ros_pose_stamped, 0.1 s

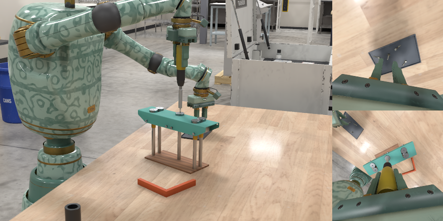R 526 -42 360, 0 0 -100, 82 -58 0, 34. L 506 306 47, 0 0 -100, -60 -80 0, 26. Base. Camera 1033 -1606 635, -32 91 -26, 94 34 1
right_pose: {position: {x: 0.5258, y: -0.0419, z: 0.3597}, orientation: {x: 0.888, y: 0.460, z: 0.000, w: 0.000}}
right_gripper: {position: 0.0340}
left_pose: {position: {x: 0.5055, y: 0.3060, z: 0.0474}, orientation: {x: -0.948, y: 0.317, z: 0.001, w: 0.000}}
left_gripper: {position: 0.0258}
base: {forward: 0.0000, left: 0.0000, turn_left: 0.000}

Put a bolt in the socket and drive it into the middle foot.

right_pose: {position: {x: 0.5256, y: -0.0419, z: 0.3592}, orientation: {x: 0.888, y: 0.460, z: 0.000, w: 0.001}}
right_gripper: {position: 0.0240}
left_pose: {position: {x: 0.5054, y: 0.3061, z: 0.0475}, orientation: {x: -0.948, y: 0.317, z: 0.001, w: 0.000}}
base: {forward: -0.0001, left: -0.0001, turn_left: 0.000}
